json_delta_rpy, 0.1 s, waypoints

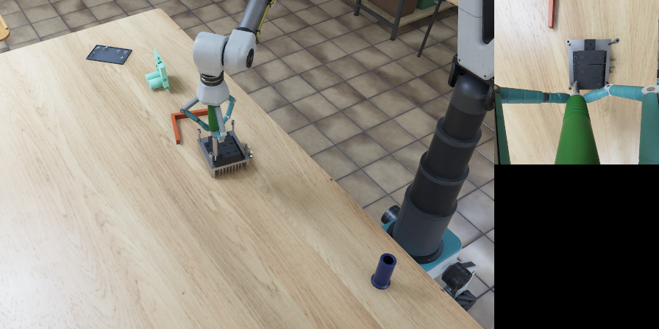R 588 -363 147, -2 -2 -100, -74 67 0, 21, tips 0 -17 165, 15 9 166, -14 9 165. Base. Camera 1102 575 1141, -38 -58 -72, -84 54 1

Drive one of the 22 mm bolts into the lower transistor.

{"arm": {"position": {"x": 0.0, "y": -0.7, "z": -3.5}, "rotation": {"roll": -0.2, "pitch": -0.2, "yaw": 0.4}, "grip": 0.04, "thumb": {"thumb_x": 0.0, "thumb_y": 15.9, "thumb_z": -8.9}, "index": {"index_x": -21.9, "index_y": -15.0, "index_z": -17.1}, "middle": {"middle_x": 15.1, "middle_y": -10.0, "middle_z": -9.0}}, "base": {"forward": 0.0, "left": 0.3, "turn_left": 0.0}}
